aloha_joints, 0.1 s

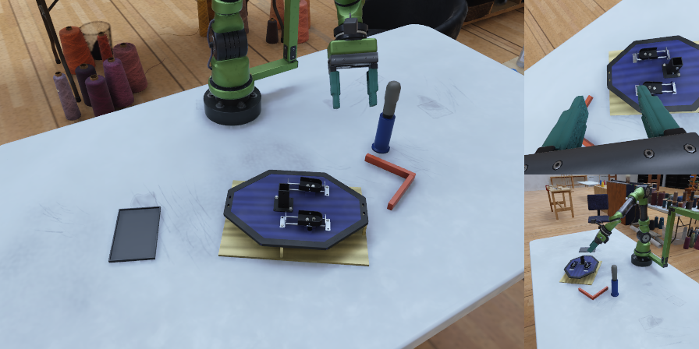R joints 12 3 38 115 -63 52 -110, 429 79 247, 60 -28 -75, -47 -88 -5, 64. Camera 1015 -469 768, -64 36 -68, 49 87 -1
[0.201, 0.047, 0.657, 1.999, -1.093, 0.916, -1.916, 0.68]

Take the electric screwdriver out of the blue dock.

[0.112, 0.002, 0.724, 2.041, -1.161, 0.975, -1.834, 0.68]
